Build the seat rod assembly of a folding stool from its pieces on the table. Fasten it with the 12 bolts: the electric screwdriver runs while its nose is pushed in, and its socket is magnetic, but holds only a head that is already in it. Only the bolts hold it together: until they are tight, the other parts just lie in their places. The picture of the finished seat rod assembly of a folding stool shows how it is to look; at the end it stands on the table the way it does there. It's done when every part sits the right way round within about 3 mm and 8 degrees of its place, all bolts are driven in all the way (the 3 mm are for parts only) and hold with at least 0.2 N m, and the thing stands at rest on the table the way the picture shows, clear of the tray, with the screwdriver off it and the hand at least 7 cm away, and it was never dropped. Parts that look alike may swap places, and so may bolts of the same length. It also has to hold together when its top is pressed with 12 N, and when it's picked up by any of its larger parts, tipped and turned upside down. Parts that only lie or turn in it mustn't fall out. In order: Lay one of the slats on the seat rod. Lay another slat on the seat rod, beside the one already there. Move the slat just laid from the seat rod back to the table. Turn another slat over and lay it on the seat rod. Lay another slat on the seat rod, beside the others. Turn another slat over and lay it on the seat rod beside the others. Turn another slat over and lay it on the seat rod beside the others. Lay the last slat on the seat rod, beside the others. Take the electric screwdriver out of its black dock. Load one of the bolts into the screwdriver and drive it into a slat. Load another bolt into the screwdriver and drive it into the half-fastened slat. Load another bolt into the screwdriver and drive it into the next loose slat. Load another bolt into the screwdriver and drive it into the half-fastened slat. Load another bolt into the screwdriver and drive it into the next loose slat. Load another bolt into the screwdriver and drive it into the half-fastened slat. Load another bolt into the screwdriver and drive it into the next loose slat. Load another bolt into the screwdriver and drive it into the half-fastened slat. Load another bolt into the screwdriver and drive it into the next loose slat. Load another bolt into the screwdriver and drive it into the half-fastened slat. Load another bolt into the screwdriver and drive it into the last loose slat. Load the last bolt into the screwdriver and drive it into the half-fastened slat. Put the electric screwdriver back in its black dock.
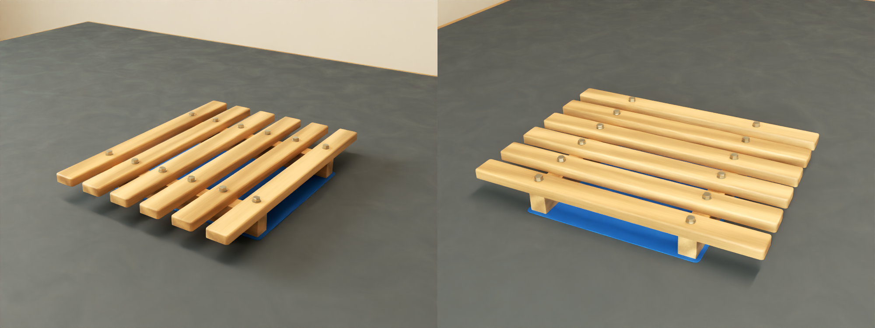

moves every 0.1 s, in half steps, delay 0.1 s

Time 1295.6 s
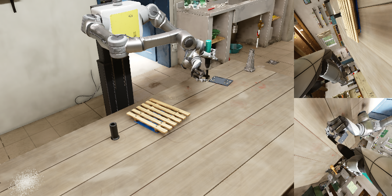C530 R589636588592535480501549587000t525582620i525578592m506549579r488546577e455604572 L576670594563528427576499565000t519456623i520443624m507451568r489454560e567664734

Lt499505499i499495499
Lt499509500i499491500m500501505r500502504
Lm500501506r500501506
Li499496500m500500506r500501506
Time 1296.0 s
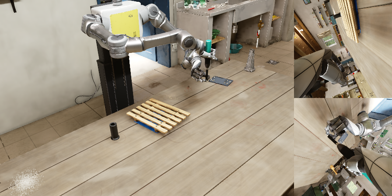C530 R589636589592535480501548587000t525582620i525578592m506549579r488546577e455604572 L576671594563528427576499565000t518460622i519438623m507452568r489454561e567664734

Lm500500507r500501506
Li500501500m500500502r500501505
Lm500500502r500501504
Lm500500502
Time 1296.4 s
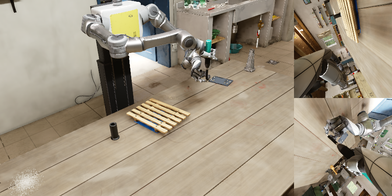C530 R589636588592535480501548587000t525582620i525578592m506549579r488546577e455604572 L576671594563528427576499565005t517464623i518434623m507453576r489456568e567664734

Lm500501504
hold
hold
hold
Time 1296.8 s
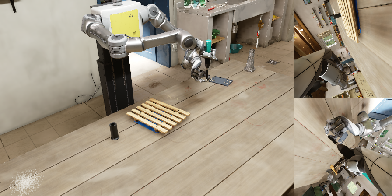C530 R589636588592535480501548587000t525582620i525578592m506549579r488546577e455604572 L576671594563528427576499565004t517464623i518434624m507454579r489456571e567664734

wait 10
R497496501 L495496504
R502492494 L486492515
R505490484e512496508 L480490528501498503500t500497499i500502500
R500490471500502500500 L487492546502494508500t500498499i500501500e487502535
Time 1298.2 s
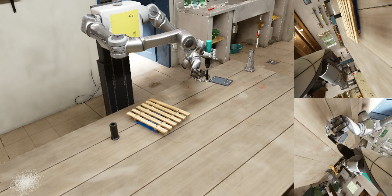C530 R590636588592535480501548587000t525582620i525578592m506549579r488546577e456604572 L575670595563528427576499565004t517464623i518434624m507454580r489456571e566664735

R484494461502506501500 L500496559505488515500t500495499i500503499m500499499r500500499
R461502461502510501500 L519502560508484522500t500493498i501507497m500500497r500500497
R440514464499512502500 L532514554510480525500t501491497i502509496m500500496
R436514463500512500500 L540514552510480528500t500492498i501508497r500500497
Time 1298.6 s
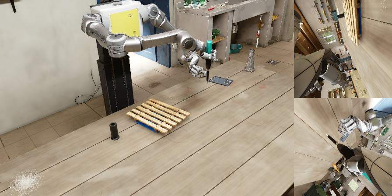C530 R587636580591535477504548588000t525582620i525578592m506549579r488546577e452603570 L576671607564538433570504571000t518460621i519437623m507453578r489456570e564664745

R436516463502512501500 L544514554510480528500t500494499m500500497r500500497
R436514466502514501500 L545516553510480525500t499505502i499496503m500500502r500500504
R437514469500514500500 L543516551510480525500
R436516466499512502500 L544514550510478528500
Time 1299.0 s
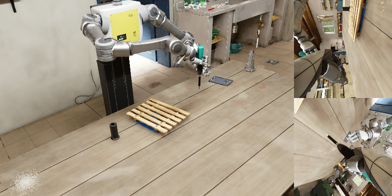C530 R574640572588535468513548587000t525582620i525578592m506549579r488546577e438605564 L586675619564556446558512581000t519455621i520442622m507454575r489456567e566660754

R435514465500512500500 L544514550510478528500m499500502r500500501
R435514465502514501500 L545516548512480526500m499500502
R433516464502514501500 L547518549512480526500
R436514463500514500500 L549516550510480525500m500499502
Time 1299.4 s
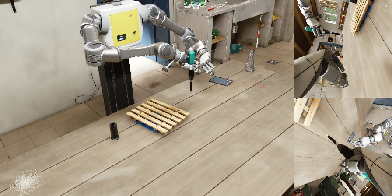C530 R560644564584535459521548585000t525582620i525578592m506549579r488546577e425609560 L597680630557572461541516590000t518460622i519438623m507454579r489456571e568653760

R437516464500512500500 L547516552510480525500m500499501
R439516465500512500500 L547516552510480528500
R437516464502514501500 L546518554510480528500
R436516466502514501500 L546518554512480526500
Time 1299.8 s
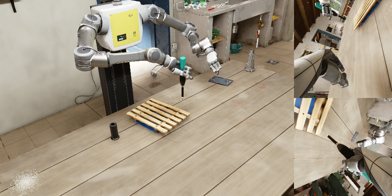C530 R547648555580534451530549582000t525582620i525578592m506549579r488546577e411613559 L608686642545585474524516596000t518460622i519438624m507453580r489457571e572644766

R435516465500514500500 L547518552512480526500e516464508
R434516462500514500500 L547516549509480527500
R437518462500512500500 L546516551509480527500
R438520463500512500500 L547516552512480526500
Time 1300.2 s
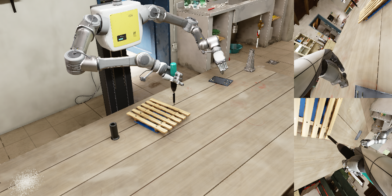C530 R533652547574535443538548579000t525582620i525578592m506549579r488546577e399618560 L618691654529595486507512599000t518460622i519438624m507453580r489457571e575636769

R443524470502512501500 L549518550512480526500
R461530480502508501500 L549518550512480526500
R479532489500504500500 L543522547510480525500
R491532496 L533534538507486519500
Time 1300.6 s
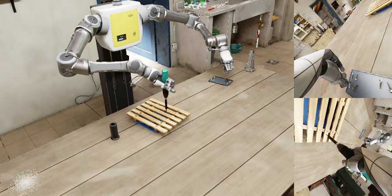C530 R522657540570535438544548576000t525582620i525578592m506549579r488546577e389621562 L628697666510599497490504599000t518460622i519438624m507453580r489457571e579627769

R496530500 L520542525504492512500
R499524502 L507540514504496505500
R497518501 L500530504
R496508502 L497514501
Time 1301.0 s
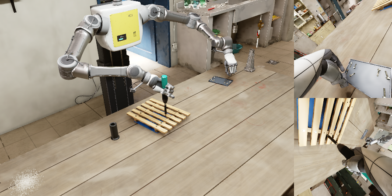C530 R521665539570534437544549575000t525582620i525578592m506549579r488546577e389625563 L633706672500600501482499598000t518460622i519438624m507453580r489457571e579629766

R496500502 L497502501
hold
hold
hold
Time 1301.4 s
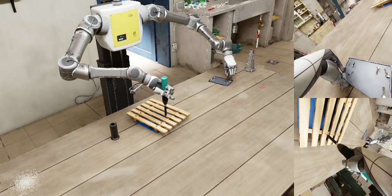C530 R521666539570534437544549575000t525582620i525578592m506549579r488546577e389626564 L633708672500600502482498598000t518460622i519438624m507453580r489457571e579630766

hold
hold
hold
hold
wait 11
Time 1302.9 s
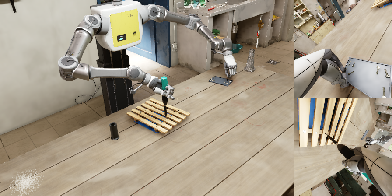C530 R521666539569534437544549575000t525582620i525578592m506549579r488546577e389626564 L633708672500600502482498598000t518460622i519438624m507453580r489457571e579630766

hold
hold
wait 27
R497500501
R499504497
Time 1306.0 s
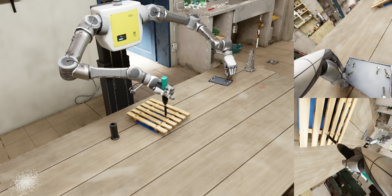C530 R521666539569534437544549575000t525582620i525578592m506549579r488546577e389626564 L633708672500600502482498598000t518460622i519438624m507453580r489457571e579630766

R501506498
R500502500
R497502501
hold
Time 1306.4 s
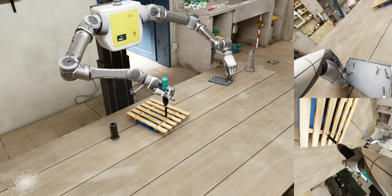C530 R521667538569534437544549575000t525582620i525578592m506549579r488546577e389627564 L633708672500600502482498598000t518460622i519438624m507453580r489457571e579630766

R498500503
R498500503
R496500502
R496500502
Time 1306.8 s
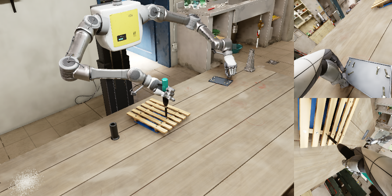C530 R522668538569534437544549575000t525582620i525578592m506549579r488546577e389627564 L633708672500600502482498598000t518460622i519438624m507453580r489457571e579630766

R496500502
hold
R493498503
hold
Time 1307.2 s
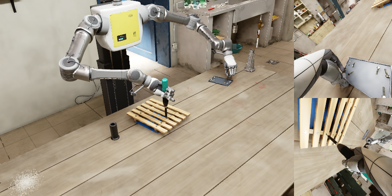C530 R521669538570534437544549575000t525582620i525578592m506549579r488546577e389628564 L633708672500600502482498598000t518460622i519438624m507453580r489457571e579630766

hold
R496498502
R495498504
hold
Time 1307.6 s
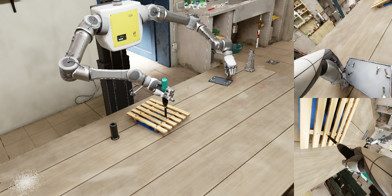C530 R521669538569534437544549575000t525582620i525578592m506549579r488546577e389628564 L633708672500600502482498598000t518460622i519438624m507453580r489457571e579630766

R496498502
hold
R497498501
R498498499
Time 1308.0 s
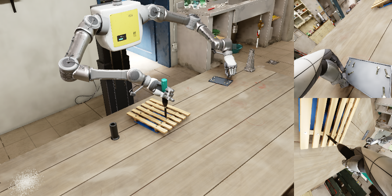C530 R521669539570534437545549575000t525582620i525578592m506549579r488546577e389628564 L633708672500600502482498598000t518460622i519438624m507453580r489457571e579630766

hold
hold
hold
hold
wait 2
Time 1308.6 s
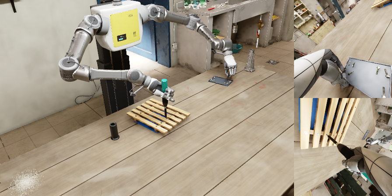C530 R521669538570534437545549575000t525582620i525578592m506549579r488546577e389628564 L633708672500600502482498598000t518460622i519438624m507453580r489457571e579630766

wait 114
R498500503
R498502503
R498504503
R497502505500500500500
R495502504
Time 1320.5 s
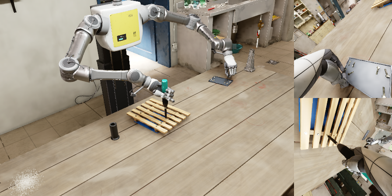C530 R521670539569534437544549575000t525582620i525578592m506549579r488546577e389629564 L633708672500600502482498598000t518460622i519438624m507453580r489457571e579630766

R496504502
R497504501
R498504499
R498506499
